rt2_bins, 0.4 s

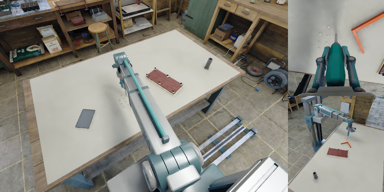R 674 -122 141, -2 0 -100, 25 -97 -1, 28. Base. Camera 18 130 902, 51 -33 -79, -54 -84 0

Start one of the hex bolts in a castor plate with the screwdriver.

0 123 127 133 128 128 128 255 128 128 128
